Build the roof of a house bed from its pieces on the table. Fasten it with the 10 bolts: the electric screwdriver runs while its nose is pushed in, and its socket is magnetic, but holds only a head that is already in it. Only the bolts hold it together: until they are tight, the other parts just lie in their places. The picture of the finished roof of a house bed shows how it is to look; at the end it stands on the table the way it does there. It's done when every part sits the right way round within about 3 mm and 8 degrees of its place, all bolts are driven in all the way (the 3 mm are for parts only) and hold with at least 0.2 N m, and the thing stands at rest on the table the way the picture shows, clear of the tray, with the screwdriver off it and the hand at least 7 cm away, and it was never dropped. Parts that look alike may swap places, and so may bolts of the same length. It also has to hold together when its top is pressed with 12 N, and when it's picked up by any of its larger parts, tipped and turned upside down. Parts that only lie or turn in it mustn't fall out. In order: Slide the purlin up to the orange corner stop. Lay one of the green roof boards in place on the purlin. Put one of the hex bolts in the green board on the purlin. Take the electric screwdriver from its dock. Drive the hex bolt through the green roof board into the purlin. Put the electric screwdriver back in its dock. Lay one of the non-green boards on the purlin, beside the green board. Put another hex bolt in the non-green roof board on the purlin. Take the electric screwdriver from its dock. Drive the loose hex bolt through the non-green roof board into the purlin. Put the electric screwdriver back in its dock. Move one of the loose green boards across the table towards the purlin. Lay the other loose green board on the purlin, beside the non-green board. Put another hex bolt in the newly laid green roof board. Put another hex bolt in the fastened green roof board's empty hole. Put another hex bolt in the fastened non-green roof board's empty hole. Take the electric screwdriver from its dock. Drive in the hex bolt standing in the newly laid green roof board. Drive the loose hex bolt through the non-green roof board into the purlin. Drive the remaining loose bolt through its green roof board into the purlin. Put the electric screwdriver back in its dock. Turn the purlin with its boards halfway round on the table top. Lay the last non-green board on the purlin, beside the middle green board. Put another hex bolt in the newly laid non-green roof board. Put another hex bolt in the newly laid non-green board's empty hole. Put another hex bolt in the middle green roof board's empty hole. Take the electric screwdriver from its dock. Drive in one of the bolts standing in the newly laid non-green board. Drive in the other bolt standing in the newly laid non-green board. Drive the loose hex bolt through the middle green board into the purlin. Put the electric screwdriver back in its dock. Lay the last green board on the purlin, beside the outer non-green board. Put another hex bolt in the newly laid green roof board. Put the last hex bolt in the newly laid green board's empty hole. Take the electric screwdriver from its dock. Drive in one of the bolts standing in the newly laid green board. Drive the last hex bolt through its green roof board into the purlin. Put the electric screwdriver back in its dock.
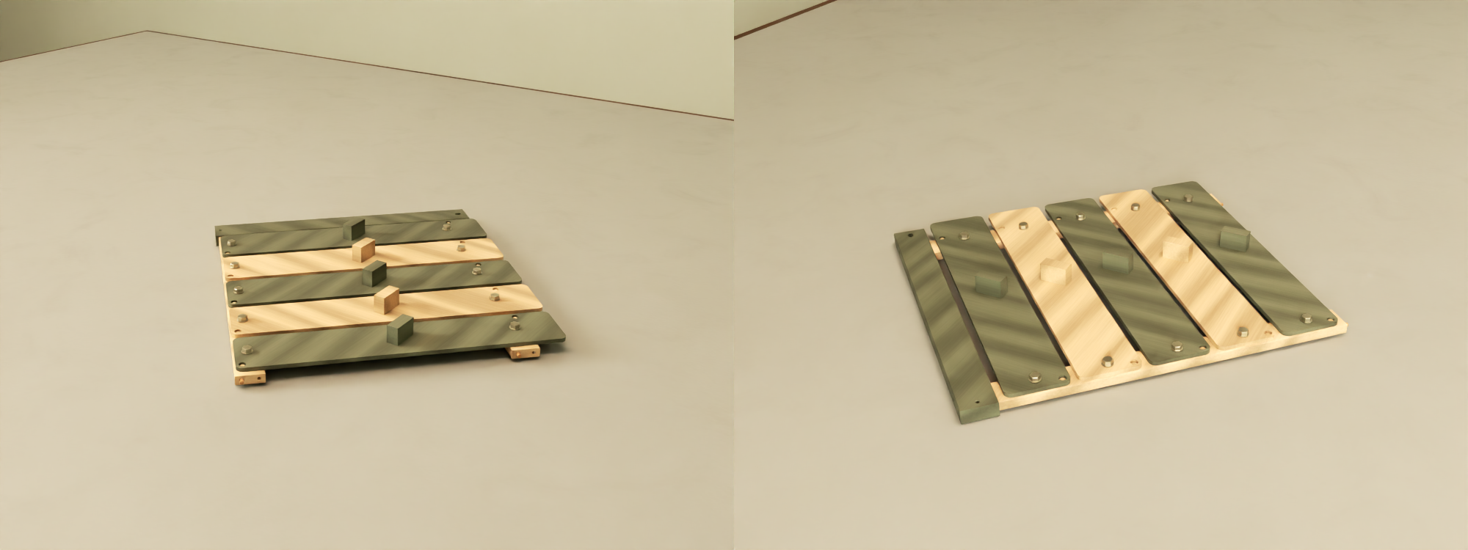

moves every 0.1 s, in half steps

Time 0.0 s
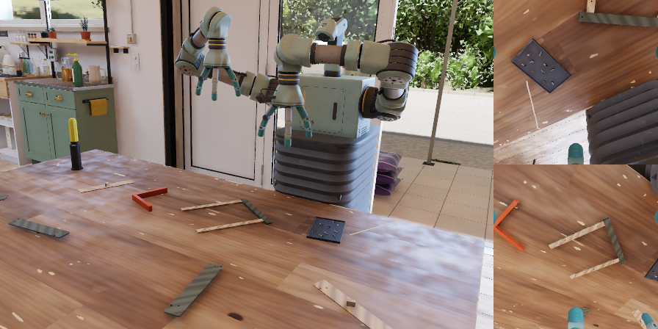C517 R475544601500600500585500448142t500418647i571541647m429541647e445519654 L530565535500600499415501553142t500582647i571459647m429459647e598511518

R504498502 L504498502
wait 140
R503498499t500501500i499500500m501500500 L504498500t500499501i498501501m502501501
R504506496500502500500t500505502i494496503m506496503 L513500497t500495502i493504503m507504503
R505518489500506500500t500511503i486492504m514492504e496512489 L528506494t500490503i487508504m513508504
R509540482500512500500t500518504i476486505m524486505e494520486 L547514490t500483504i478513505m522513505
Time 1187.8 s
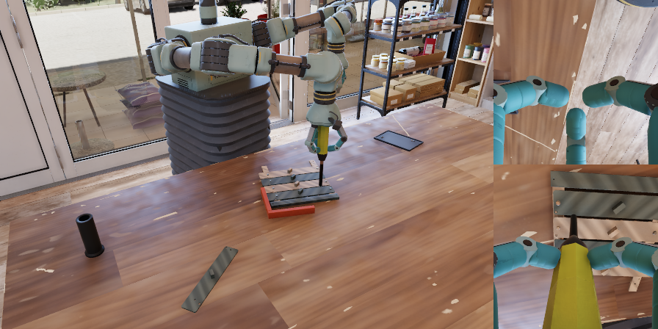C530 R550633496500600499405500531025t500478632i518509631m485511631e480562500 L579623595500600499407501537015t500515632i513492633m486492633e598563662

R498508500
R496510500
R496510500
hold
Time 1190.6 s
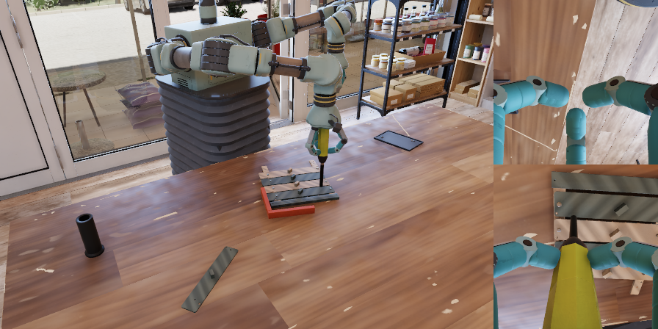C530 R550634496500600499405501531025t500478632i518509631m485511630e481563500 L579623595500600499407501537015t500515632i513492633m486492633e598562662

R496496500
R496490500
R496486500
R494480501
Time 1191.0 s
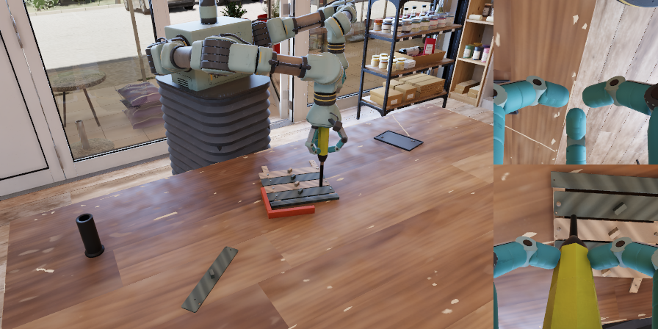C530 R550633496500600499405500531025t500478632i518509632m485511631e481562501 L579623595500600499407500537015t500515632i513492633m486492633e598562662

R496474500m509492492
R496476502
R497482508
R500484522
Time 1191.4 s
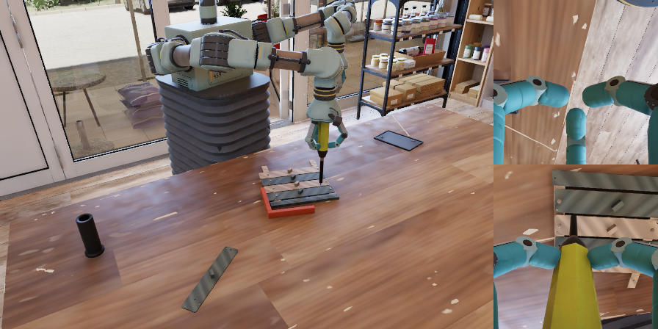C530 R550630496500600499405500531025t500478632i518509632m485511631e480560501 L579623595500600499407501537015t500515632i513492633m486492633e598562662

R506486540
R509490555
R512494565
R510496561
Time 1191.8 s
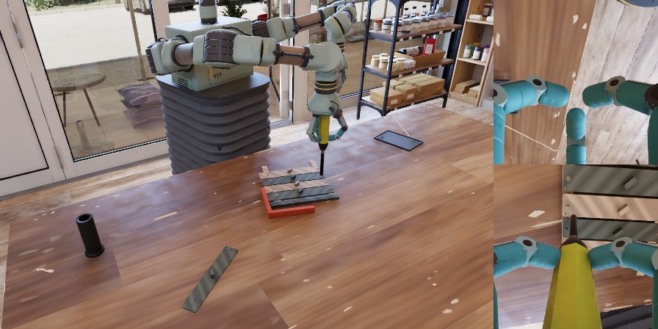C530 R552629507500600499405500531025t500478632i518509632m485511631e482558503 L579623595500600499407501537015t500515632i513492633m486492633e598562662

R509496551500500502500
R503496534
R502496518
hold
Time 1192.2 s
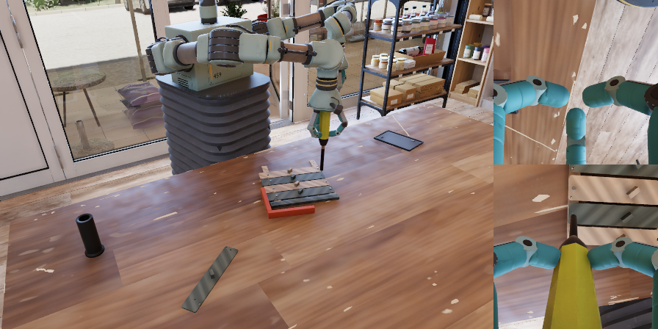C530 R554629512499600499405499531025t500478632i518509632m485511631e485558505 L579623595500600499407501537015t500515632i513492633m486492633e598562662

hold
hold
hold
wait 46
R496500500
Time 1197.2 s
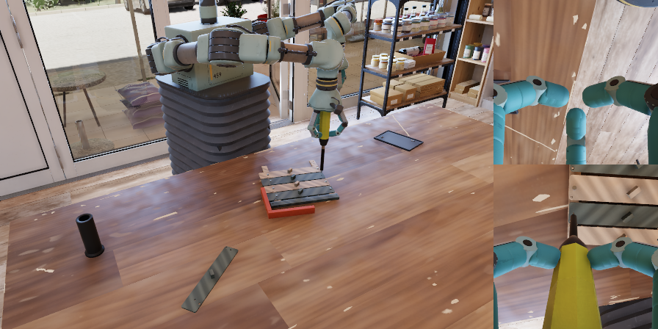C530 R554629512499600499405499531025t500478632i518509632m485511631e485558505 L579623595500600499407501537015t500515632i513492633m486492633e598562662

R498504500
R498508500
R498508500
R496506500
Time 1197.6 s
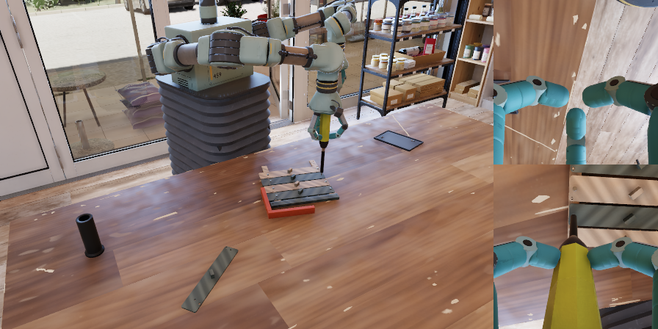C530 R554631512498600499405499531025t500478632i518509632m485511631e486559505 L579623595500600499407501537015t500515632i513492633m486492633e598562662

R496504500
R496500498
R498500498
R498500500
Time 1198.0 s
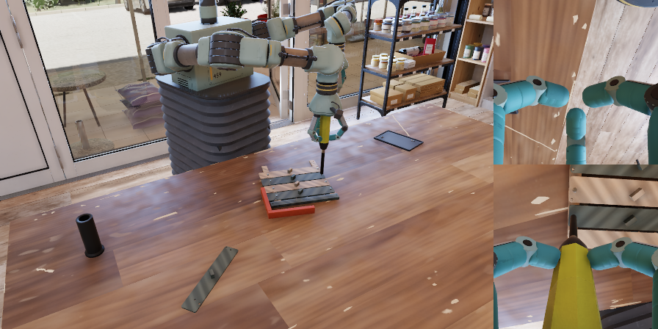C530 R554632512499600499405499531025t500478632i518509632m485511631e486560505 L579623595500600499407501537015t500515632i513492633m486492633e598562662

R498500502
R496500504
hold
R494500503
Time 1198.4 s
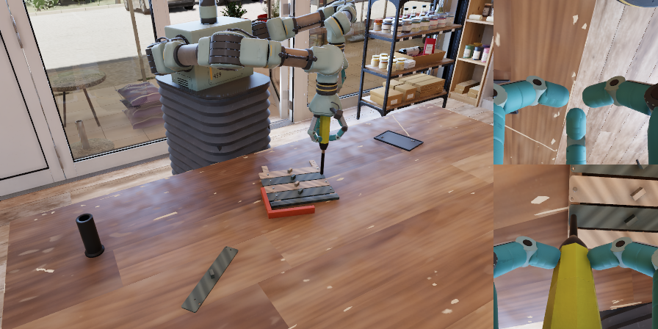C530 R554632513499600499405499531025t500477632i518509632m485511631e486560505 L579623595500600499407501537015t500515632i513492633m486492633e598562662

R494500501m508492493
R494500499
R496498496
R498498496
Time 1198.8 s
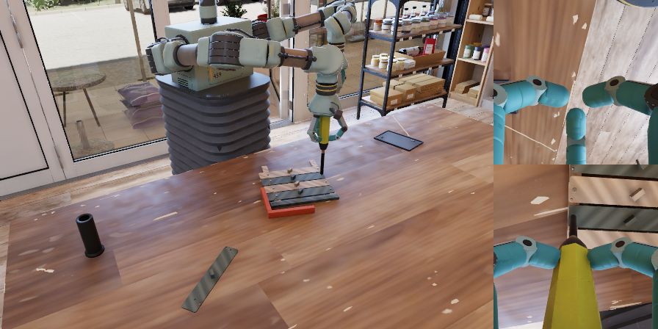C530 R554632512499600499405499531025t500477632i517509632m484510631e486560505 L579623595500600499407501537015t500515632i513492633m486492633e598562662

R500498498
R500498502i491492493
R500498504
R498498504
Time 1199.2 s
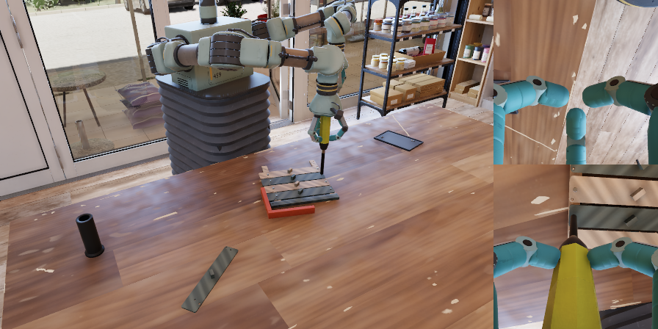C530 R554632512498600499405499531025t500477632i518509632m485511631e486560505 L579623595500600499407501537015t500515632i513492633m486492633e598562662

R494498505
R492498503
R492498501t500510494
R494498497
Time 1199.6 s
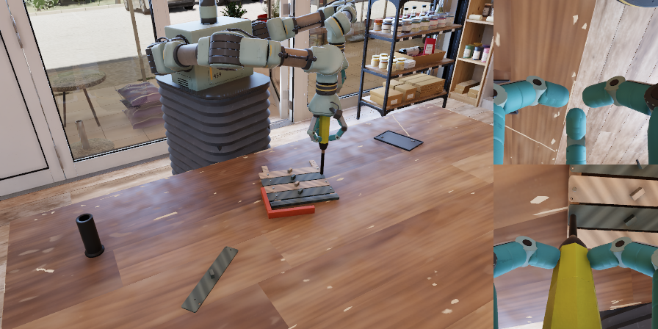C530 R554632513499600498405499531025t500477632i518509632m485510631e486560505 L579623595500600499407501537015t500515632i513492633m486492633e598562662

R496498496
R498498498
hold
R498498502
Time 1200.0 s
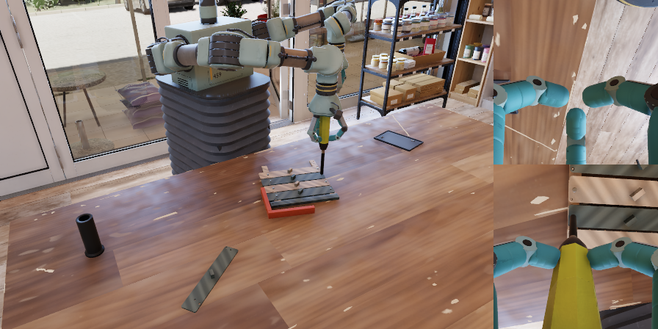C530 R554632512499600499405499531025t500477632i518509632m484510631e486560505 L579623595500600499407501537015t500515632i513492633m486492633e598562662

hold
hold
hold
Re509496507
hold
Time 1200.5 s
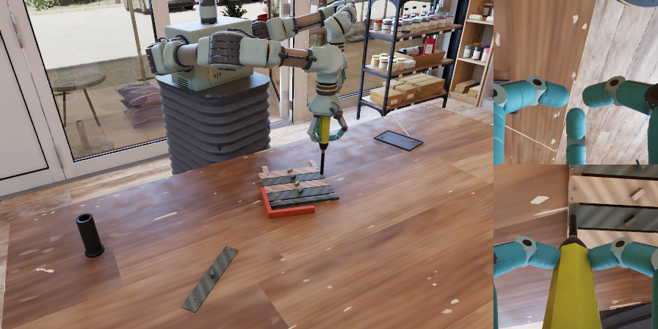C530 R554632512499600499405499531025t500477632i518509632m485510631e486560505 L579623595500600499407501537015t500515632i513492633m486492633e598562662

hold
hold
hold
hold
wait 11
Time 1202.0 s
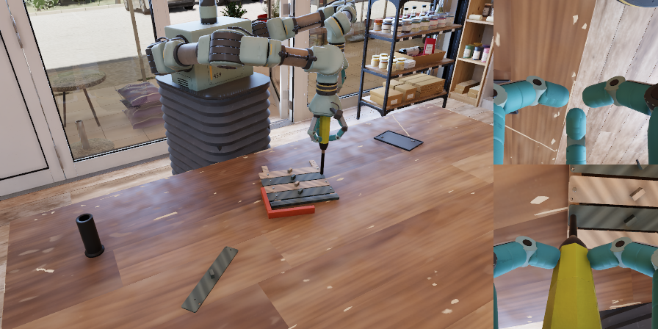C530 R554632512498600499405499531025t500477632i518509632m485510631e486559506 L579623595500600499407501537015t500515632i513492633m486492633e598562662

hold
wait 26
R498500500t500512492i488491490m511491490
R498504500t500513491i487490488m513490489
R498510500t500514491i486489488
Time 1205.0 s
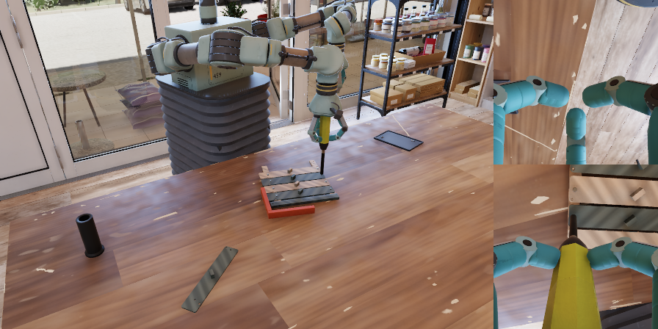C530 R554632512499600499405499531025t500477632i518509631m485511630e486559506 L579623595500600499407501537015t500515632i513492633m486492633e598562662

R496514500
R496516498m514490488
R496518498
R496522498
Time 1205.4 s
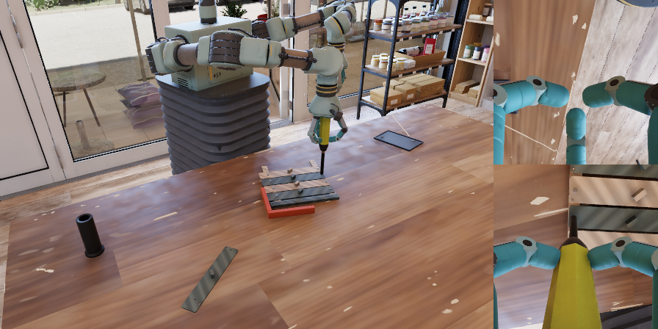C530 R554633512499600499405499531025t500478632i518509631m485511630e486560505 L579623595500600499407501537015t500515632i513492633m486492633e598562662

R496526498i485489488
R496530498i483491487
Rm515489488
hold
